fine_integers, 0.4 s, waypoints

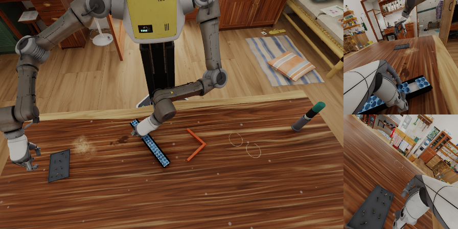R 629 -589 96, 0 0 -100, 100 9 0, 24, tips 15 23 122, 17 79 123, 7 47 80, -11 44 71. L 500 -130 44, -30 -22 -93, -55 83 -2, 10, tips 17 -32 122, 18 -70 124, 7 -47 72, -11 -45 64. Base. Camera 975 4 869, -56 4 -83, 10 99 -2
62878,-58881,9623,-21212,-23161,-49,2364,1518,2303,12199,1712,7870,12326,670,4704,8019,-1062,4353,7125,49966,-13048,4388,7973,-26624,1838,1049,1661,-3198,12231,1828,-6990,12400,678,-4744,7196,-1081,-4478,6371,0,0,0

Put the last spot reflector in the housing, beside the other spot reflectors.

62875,-58880,9615,-21211,-23158,-47,2363,1547,2282,12200,1713,7874,12322,671,4712,7962,-1062,4340,7065,50022,-13050,4453,8087,-26664,1960,1186,1661,-3098,12231,1824,-7092,12399,674,-4741,7331,-1079,-4429,6425,-43,-37,0
